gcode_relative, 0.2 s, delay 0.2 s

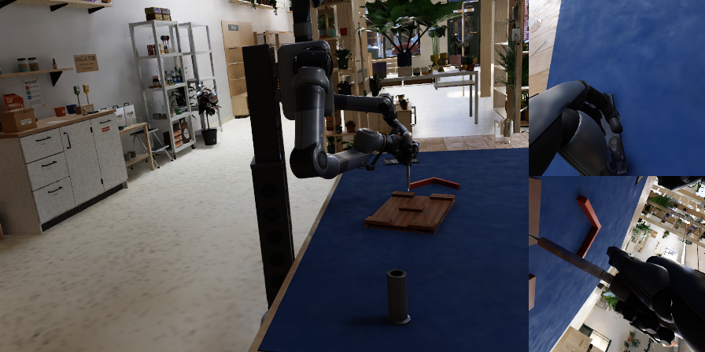R 427 -39 161, 90 -31 -31, 30 95 -9, 0, tips 67 95 79, 23 31 75, 6 27 65, -12 25 63. L 429 468 82, -31 -10 -95, -92 -23 32, 0, tips 17 -37 108, 25 -56 109, 6 -44 75, -13 -40 66. Base. Camera 38 -1691 576, -10 96 -25, 99 7 -11

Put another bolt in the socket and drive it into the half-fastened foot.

T2 G91 G1 X-4.8 Y25.2 Z-7.1 A2.0 B-3.6 C7.0 S0.0
